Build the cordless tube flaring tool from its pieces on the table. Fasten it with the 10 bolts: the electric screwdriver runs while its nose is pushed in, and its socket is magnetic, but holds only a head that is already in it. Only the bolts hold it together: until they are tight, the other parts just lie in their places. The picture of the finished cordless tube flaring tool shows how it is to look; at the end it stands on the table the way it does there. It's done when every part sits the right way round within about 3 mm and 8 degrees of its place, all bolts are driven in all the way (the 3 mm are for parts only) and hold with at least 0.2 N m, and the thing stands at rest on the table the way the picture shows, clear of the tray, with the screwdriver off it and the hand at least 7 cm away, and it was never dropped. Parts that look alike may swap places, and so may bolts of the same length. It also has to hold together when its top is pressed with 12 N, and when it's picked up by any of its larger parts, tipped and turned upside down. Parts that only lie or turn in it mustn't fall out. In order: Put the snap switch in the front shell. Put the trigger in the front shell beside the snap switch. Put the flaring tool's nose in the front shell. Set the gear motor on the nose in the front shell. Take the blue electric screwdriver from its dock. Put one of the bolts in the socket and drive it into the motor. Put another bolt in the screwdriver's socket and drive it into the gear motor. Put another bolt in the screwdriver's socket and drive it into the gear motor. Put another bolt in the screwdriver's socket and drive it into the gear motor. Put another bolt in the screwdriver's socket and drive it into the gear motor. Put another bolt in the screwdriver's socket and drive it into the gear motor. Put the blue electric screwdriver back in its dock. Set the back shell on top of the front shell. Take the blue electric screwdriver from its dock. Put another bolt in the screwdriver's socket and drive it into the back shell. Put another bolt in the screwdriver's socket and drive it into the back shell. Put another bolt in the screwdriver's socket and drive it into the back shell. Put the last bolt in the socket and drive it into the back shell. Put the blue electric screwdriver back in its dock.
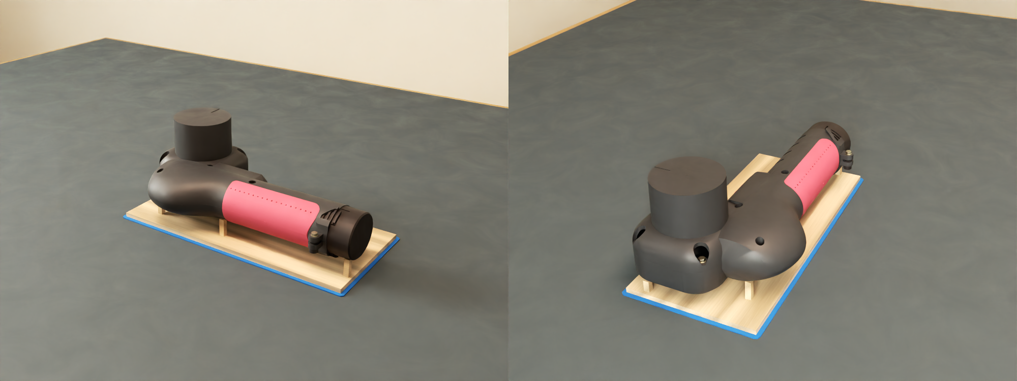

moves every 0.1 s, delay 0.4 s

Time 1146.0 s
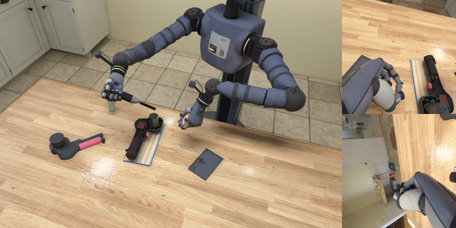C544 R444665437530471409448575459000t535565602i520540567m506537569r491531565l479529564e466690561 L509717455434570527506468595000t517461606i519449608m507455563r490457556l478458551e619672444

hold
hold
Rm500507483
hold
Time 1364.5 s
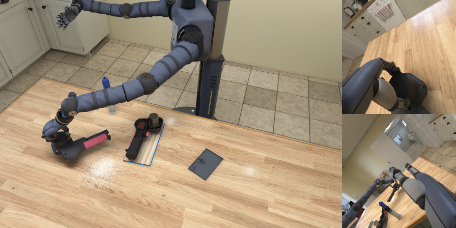C544 R364671617566507425425497434048t569588587i534646594m505656599r477648593l451624582e428683667 L376726438501600500600499509053t515490625i524423625m506422625r490457556l478458551e472674470

R500501502
L500499501
R501499499
hold
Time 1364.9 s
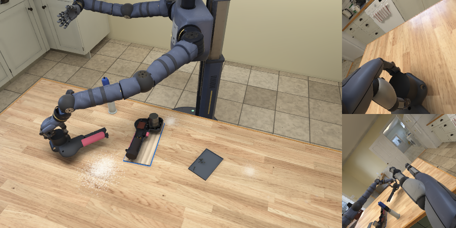C544 R364671618565507424424497435048t569588587i534646594m505656599r477648593l451624582e429684669 L374726439502600500600498508053t515490625i524423626m506422625r490457556l478458551e470674472

R500500500
hold
hold
hold
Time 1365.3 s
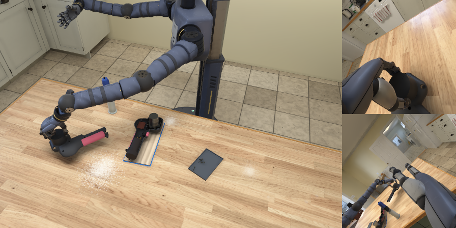C544 R364671619565507424424497435048t569588587i534646594m505656599r477648593l451624582e429684669 L374726440502600499600498508053t515490625i524423626m506422625r490457556l478458551e470674472

hold
hold
hold
hold
hold
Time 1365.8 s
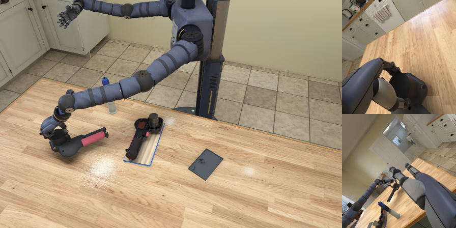C544 R364671619565507424424497435048t569588587i534646594m505656599r477648593l451624582e429684669 L374726440502600499600499508053t515490625i524423626m506422625r490457556l478458551e470674472

hold
hold
hold
hold
hold
hold
hold
hold
hold
hold
hold
hold
hold
hold
hold
hold
Lm500512496
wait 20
L502499501500501500500
L507498502500504500500
L513497504500508500500
L523495508500514500500
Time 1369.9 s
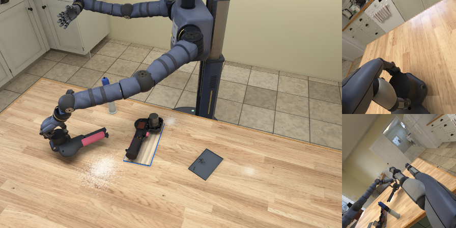C544 R364671619565507424424497435048t569588587i534646594m505656599r477648593l451624582e429684669 L374726440502600499600499508053t515490625i524423626m506422625r490457556l478458551e470674472

L531494512501520500500
L539492514501525499500
L544489516501529499500
L547489517501530500500
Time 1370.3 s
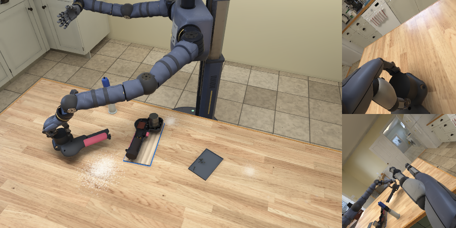C544 R364671619565507424424497435048t569588587i534646594m505656599r477648593l451624582e429684669 L378725441501600499600499499053t515490625i524423626m506422625r490457556l478458551e474674469

L548490517501530500500e534496486
L547491517501531499500
L546492518501531499500
L545493519501530499500
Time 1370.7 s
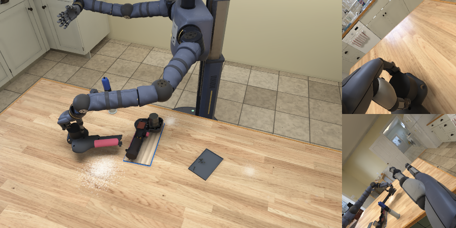C544 R364671619565507424424497435048t569588587i534646594m505656599r477648593l451624582e429684669 L398721448500600499590499456053t515491625i524423626m506422625r490457556l478458551e494676457

L545492518501530499500
L547492518501531499500
L548492518501531499500
L548493518501530499500
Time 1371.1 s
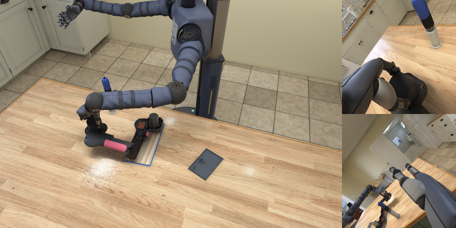C544 R364671619565507424424497435048t569588587i534646594m505656599r477648593l451624582e429684669 L415718455499600498565499424053t515491625i524423626m506422625r490457556l478458551e504674454

L548493517501530499500
L547492516501531498500
L546492516501531498500
L545492517501530499500
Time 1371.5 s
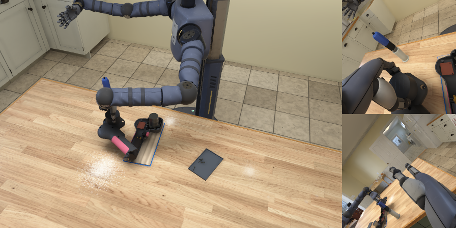C544 R364671619565507424424497435048t569588587i534646594m505656599r477648593l451624582e429684669 L436715463499600499525499403053t515491625i524423626m506422625r490457556l478458551e515672452

L545492517500530499500
L544492516500528499500
L541495514501526499500e519494501
L532501511501520499500
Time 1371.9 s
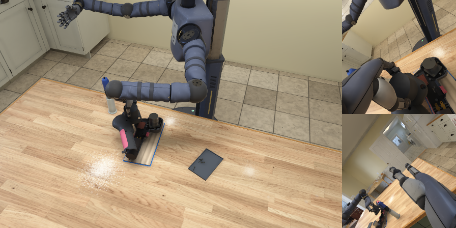C544 R364671619565507424424497435048t569588587i534646594m505656599r477648593l451624582e429684669 L458712472499600500474500404053t515491625i524423626m506422625r490457556l478458551e526668451

L521508507500513499500
L510511503500507499500
L504511501
L501507501
